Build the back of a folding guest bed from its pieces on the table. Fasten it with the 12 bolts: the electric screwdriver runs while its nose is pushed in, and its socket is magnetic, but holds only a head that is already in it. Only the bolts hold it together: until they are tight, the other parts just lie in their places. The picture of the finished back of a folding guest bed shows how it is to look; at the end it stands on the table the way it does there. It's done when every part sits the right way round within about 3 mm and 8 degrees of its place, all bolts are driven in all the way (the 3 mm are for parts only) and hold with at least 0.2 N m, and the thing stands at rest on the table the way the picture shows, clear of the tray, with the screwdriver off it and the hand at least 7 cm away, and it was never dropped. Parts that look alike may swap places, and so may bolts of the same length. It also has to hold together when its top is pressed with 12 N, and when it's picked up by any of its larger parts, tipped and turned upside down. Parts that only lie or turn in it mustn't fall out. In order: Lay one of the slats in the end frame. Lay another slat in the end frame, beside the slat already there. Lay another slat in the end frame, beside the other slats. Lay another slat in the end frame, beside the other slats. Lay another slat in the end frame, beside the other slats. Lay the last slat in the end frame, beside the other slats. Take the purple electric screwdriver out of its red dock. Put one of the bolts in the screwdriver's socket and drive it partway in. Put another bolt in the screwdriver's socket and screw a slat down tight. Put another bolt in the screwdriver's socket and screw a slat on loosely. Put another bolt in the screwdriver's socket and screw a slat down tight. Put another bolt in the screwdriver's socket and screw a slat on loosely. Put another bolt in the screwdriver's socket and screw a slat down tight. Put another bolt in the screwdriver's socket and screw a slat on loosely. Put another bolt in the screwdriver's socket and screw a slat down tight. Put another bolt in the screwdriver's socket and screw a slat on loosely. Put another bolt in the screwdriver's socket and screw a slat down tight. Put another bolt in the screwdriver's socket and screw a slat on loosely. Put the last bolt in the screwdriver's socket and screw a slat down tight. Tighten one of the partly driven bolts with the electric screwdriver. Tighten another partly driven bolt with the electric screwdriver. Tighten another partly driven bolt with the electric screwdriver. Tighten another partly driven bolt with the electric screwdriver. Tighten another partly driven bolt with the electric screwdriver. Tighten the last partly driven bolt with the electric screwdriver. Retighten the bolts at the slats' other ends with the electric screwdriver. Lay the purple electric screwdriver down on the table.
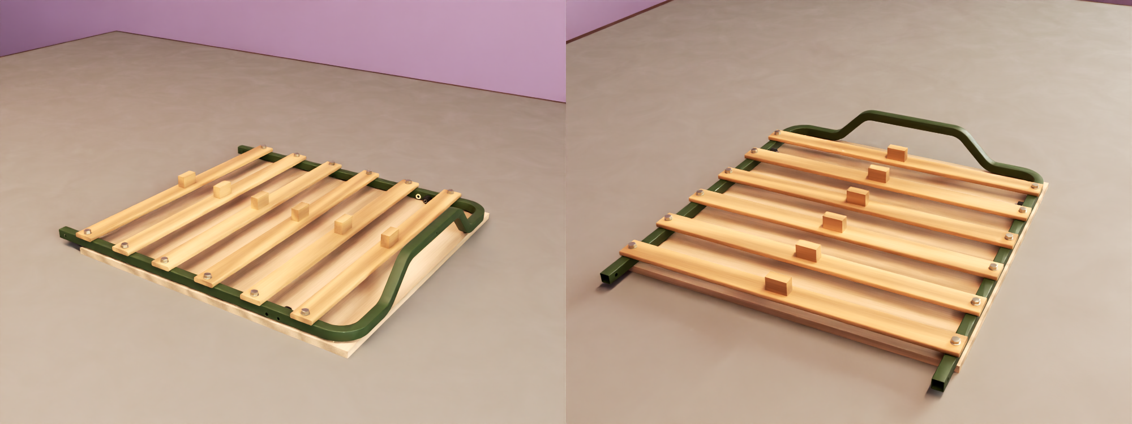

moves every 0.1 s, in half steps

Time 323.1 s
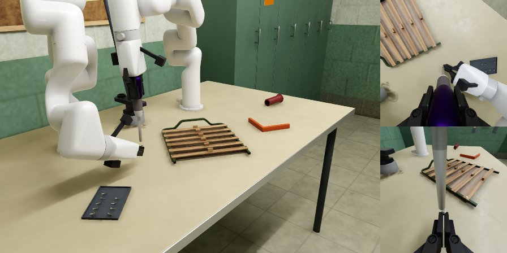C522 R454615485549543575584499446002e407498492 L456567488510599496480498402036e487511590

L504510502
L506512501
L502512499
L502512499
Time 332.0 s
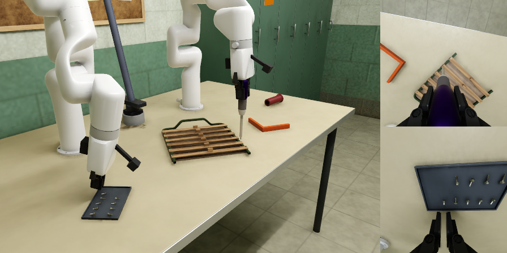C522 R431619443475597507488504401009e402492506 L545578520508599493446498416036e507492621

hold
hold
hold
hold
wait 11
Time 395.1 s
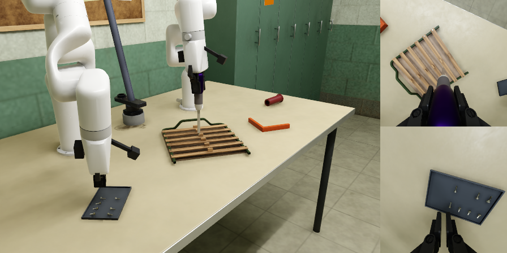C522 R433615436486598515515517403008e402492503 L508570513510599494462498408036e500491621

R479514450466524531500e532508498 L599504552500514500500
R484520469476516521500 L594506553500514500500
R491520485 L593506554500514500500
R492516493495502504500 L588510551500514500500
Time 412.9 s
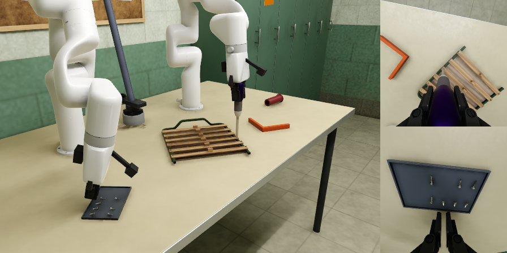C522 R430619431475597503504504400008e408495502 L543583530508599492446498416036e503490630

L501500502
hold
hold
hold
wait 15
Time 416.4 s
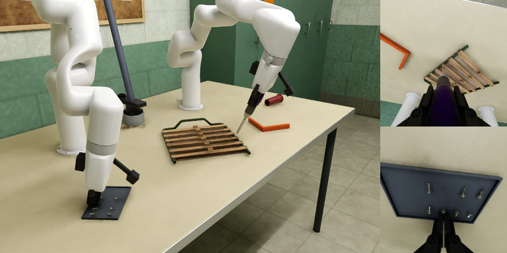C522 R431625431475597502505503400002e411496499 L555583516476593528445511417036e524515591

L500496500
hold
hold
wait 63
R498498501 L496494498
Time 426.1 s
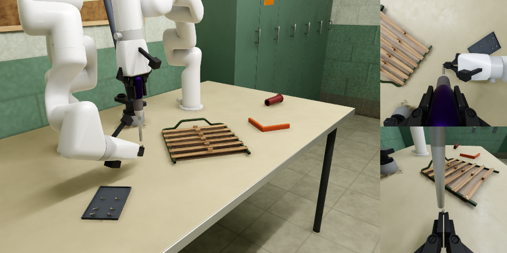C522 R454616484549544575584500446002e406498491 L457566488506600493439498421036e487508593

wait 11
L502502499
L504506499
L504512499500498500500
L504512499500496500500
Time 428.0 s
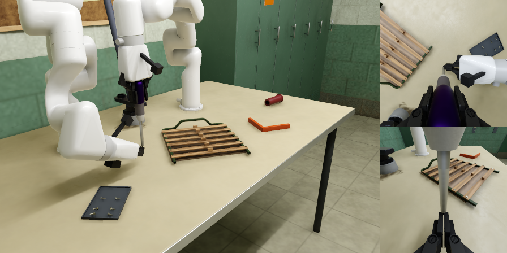C522 R454616484549544575584500446002e406498491 L457570488507600493440499420036e487509593

hold
hold
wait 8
R500500500
R500500500500500500514
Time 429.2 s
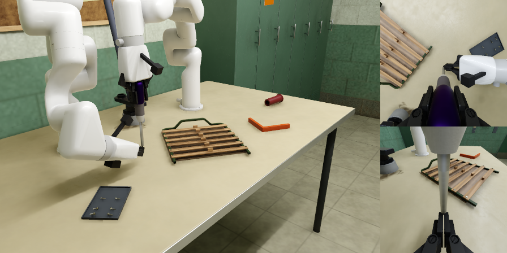C522 R454615484549543575584500446002e406498491 L457571488507600493440498420036e487508593

R500502500500500500509
hold
hold
L500500500
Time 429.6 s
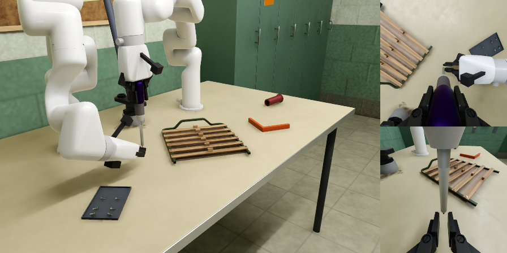C522 R454616484549543575584500445015e406498491 L457570488507600493440498420036e487508593

hold
hold
R500498500
R497498500
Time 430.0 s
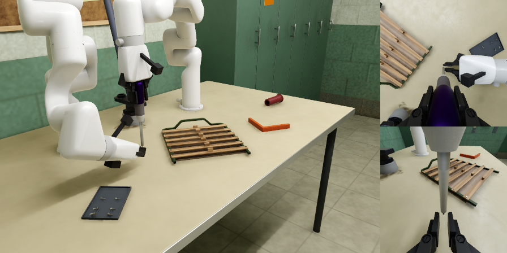C522 R454616484549543575584500446015e406498491 L457570487507600493440498420036e487509593

R493496491 L500492500
R487492480500500503500 L501486502
R483488462496502511500 L505480509
R480488448493506523494 L513480520
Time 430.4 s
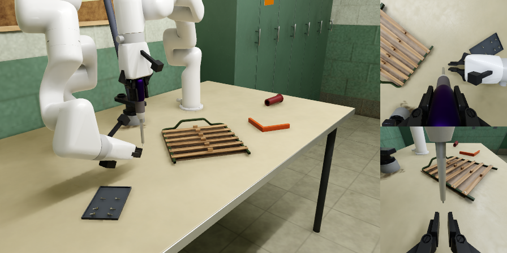C522 R452614481548546575584502445015e404497492 L458569488507600493440499420036e487508593

R474492431487510538500 L525488539500498500500
R471500424480514553500 L535502559500496500500
R471504416474520561504 L542512577500494500500
R468506413470526566500 L543516585500494500500
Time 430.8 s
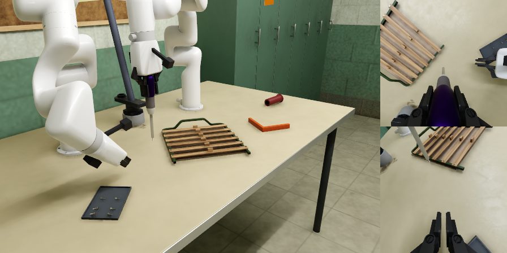C522 R444614463533573560569525433008e401494497 L466569502507600493443498418036e491498606

R468504413466528564500 L544520582502494499500
R469502411463530564500 L544526577503496500500
R470502409459534562500 L540526558501496502500
R469502408457536556500 L529524538
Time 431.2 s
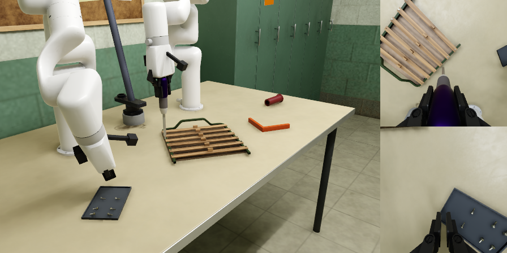C522 R437614444506594535537530412009e401493501 L475574516506600493445498416036e495492620

R472504408455536553500 L513522523502498499500
R471508414454534548500e533508500 L506518508
R476514433459528539500 L502510499
R478518449468520527500
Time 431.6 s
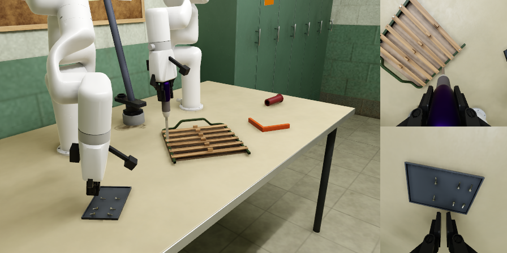C522 R431616428480598509508510401009e406494501 L476578518507600494446499416036e495491622

R484520469478512517500
R492518486489506509500
R495514496
R499508498498500501500
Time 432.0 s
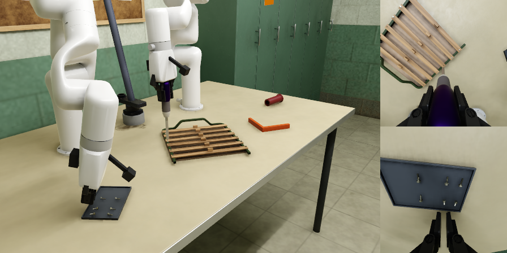C522 R430619425475597503504504400009e410496499 L476578518507600494446499416036e495491622

R500502500
hold
hold
hold
hold
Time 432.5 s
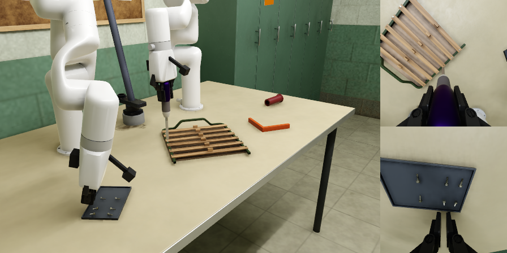C522 R430619425475597503504504400009e410496499 L476578517507600494446499416036e495491622

hold
hold
hold
hold
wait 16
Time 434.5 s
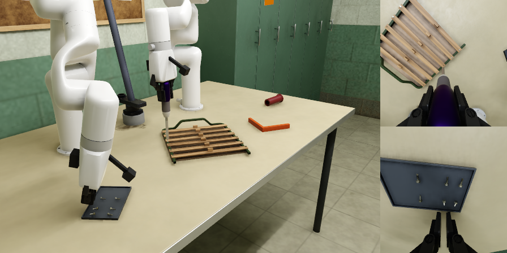C522 R430619425475597503504504400009e410496499 L476578517507600494446499416036e495491622

hold
hold
hold
hold
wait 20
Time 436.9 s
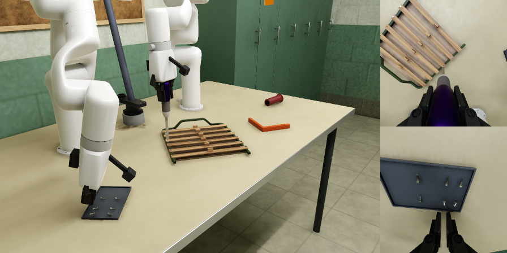C522 R430619425475597503504504400009e410496499 L476578517507600494446499416036e495491622

hold
hold
hold
hold
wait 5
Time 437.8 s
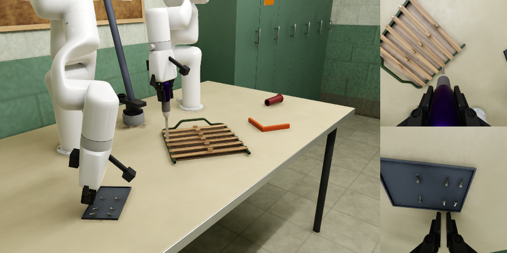C522 R430619425475597503504504400009e410496499 L476578517507600494446499416036e495491622

L502502499
L503506498
L505508496
L505506496
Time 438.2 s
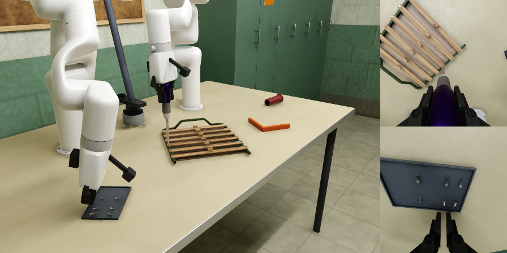C522 R430619425475597503504504400009e410496499 L476579517507600494446499416036e495492621

L502504499
L501504502
L500504500
hold
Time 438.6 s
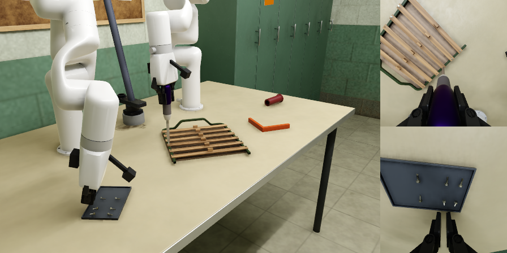C522 R430619425475597503504504400009e410496499 L477581517507600494446499416036e495492621

hold
hold
hold
L500498500
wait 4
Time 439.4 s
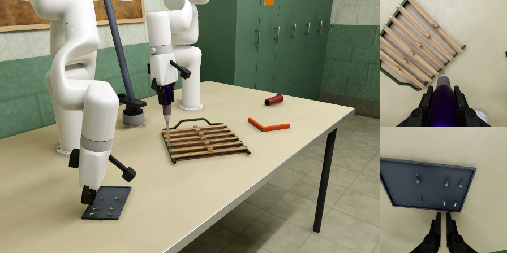C522 R430619425475597503504504400009e410496499 L477581517507600494446499416036e495492620

hold
hold
L500500497
L502500496
L501500494
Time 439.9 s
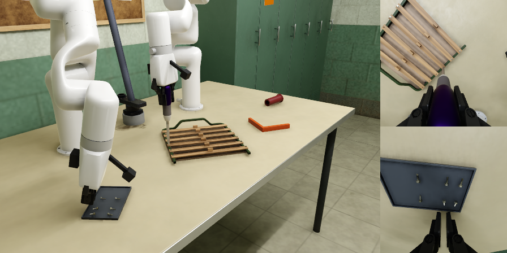C522 R430619425475597503504504400009e410496499 L477581516507600494446499416036e495492620

L501498494
L500500497
L502500499
L502500499
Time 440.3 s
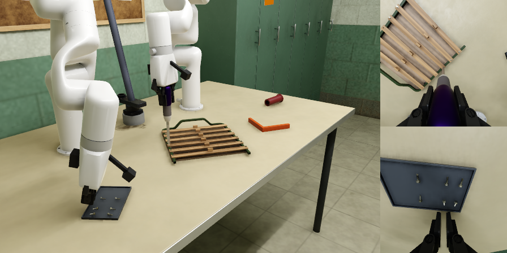C522 R430619425475597503504504400009e410496499 L477581516507600494446499416036e495492619

L503500498
L502500499
hold
L500500503
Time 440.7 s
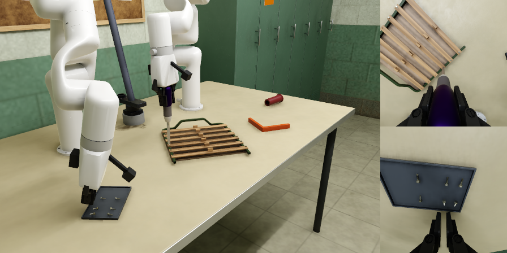C522 R430619425475597503504504400009e410496499 L477582515507600494446499416036e495492619

L498500504
L497498502
L496498501
hold
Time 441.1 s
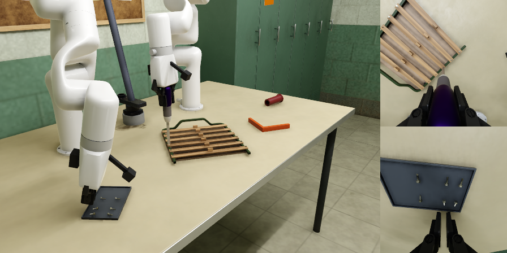C522 R430619425475597503504504400009e410496499 L477582516507600494446499416036e495492619

L499500498
L500500497
L503500498
hold
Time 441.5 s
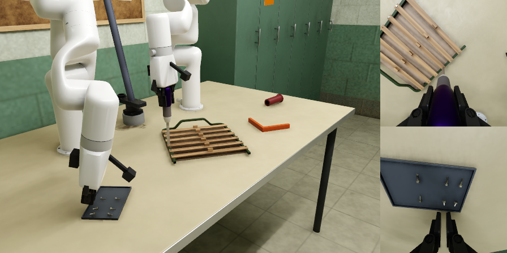C522 R430619425475597503504504400009e410496499 L477582516507600494446499416036e495492619

L503498500
hold
hold
hold
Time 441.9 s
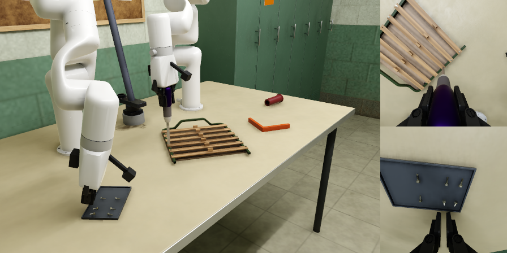C522 R430619425475597503504504400009e410496499 L477582516507600494446499416036e495492619

hold
hold
hold
L500500500
L500502500499500498500
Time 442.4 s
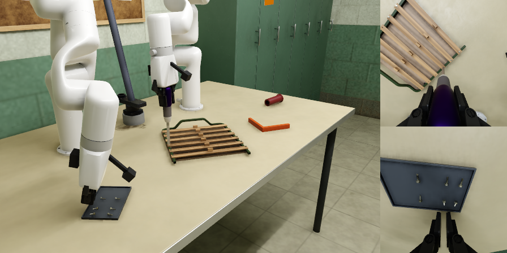C522 R430619425475597503504504400009e410496499 L477582516507600494446499416036e495492619

hold
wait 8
L500504500
L500506500
L500510500
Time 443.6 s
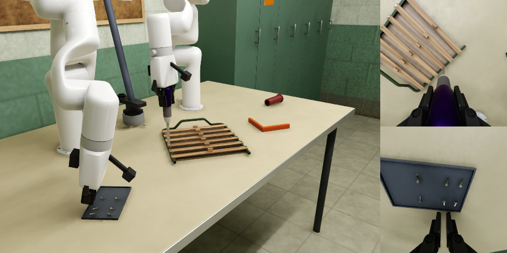C522 R430619425475597503504504400009e410496499 L477582516507600494446499416036e495492619

L501514502
hold
L498510501
L498510501
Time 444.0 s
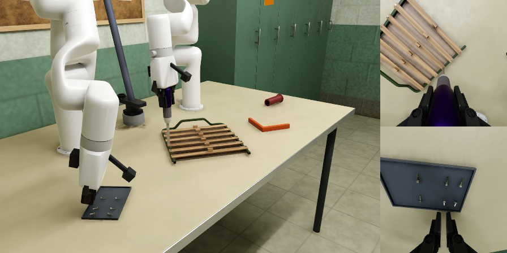C522 R430619425475597503504504400009e410496499 L477583516507600494446499416036e495492619

L497512500
L499510498
L500508497
L502508499
